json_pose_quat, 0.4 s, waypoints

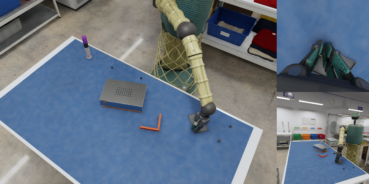R 954 43 787, 7 -13 -99, -88 -48 -1, 12. Base. Camera 1654 -296 2132, -59 -4 -81, -6 100 -1
{"arm": {"position": [0.954, 0.043, 0.787], "rotation": [0.035, 0.858, -0.508, 0.064], "gripper": 0.012}, "base": [0.000, 0.000, 0.000]}

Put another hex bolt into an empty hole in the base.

{"arm": {"position": [0.954, 0.043, 0.782]}}
